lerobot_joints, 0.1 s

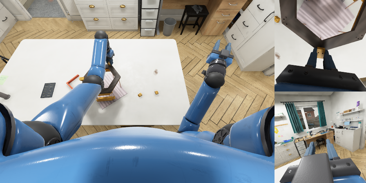R joints 25 0 130 0 -36 0, 557 -439 493, 90 -42 8, -42 -91 0, 40. L joints 0 44 56 0 -100 -24, 677 217 218, -1 0 -100, 41 91 0, 24. Torso joints 756. Base. Head 0 64. Camera 92 0 901, 44 0 -90, 0 -100 0
{"right_j1.pos": 25.1, "right_j2.pos": 0.2, "right_j3.pos": 130.1, "right_j4.pos": 0.2, "right_j5.pos": -35.6, "right_j6.pos": -0.4, "right_grip.pos": 43, "left_j1.pos": 0.2, "left_j2.pos": 43.8, "left_j3.pos": 56.0, "left_j4.pos": 0.1, "left_j5.pos": -99.8, "left_j6.pos": -24.1, "left_grip.pos": 25, "t1.pos": 756.0, "forward.pos": 0.0, "left.pos": 0.0, "turn_left.pos": 0.0, "pan.pos": 0.1, "tilt.pos": 64.1}

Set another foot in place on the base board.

{"right_j1.pos": 25.1, "right_j2.pos": 0.2, "right_j3.pos": 130.1, "right_j4.pos": 0.2, "right_j5.pos": -35.6, "right_j6.pos": -0.3, "right_grip.pos": 43, "left_j1.pos": 0.2, "left_j2.pos": 43.9, "left_j3.pos": 55.5, "left_j4.pos": 0.1, "left_j5.pos": -99.4, "left_j6.pos": -24.4, "left_grip.pos": 0, "t1.pos": 756.0, "forward.pos": 0.0, "left.pos": -0.1, "turn_left.pos": 0.0, "pan.pos": 0.2, "tilt.pos": 64.1}
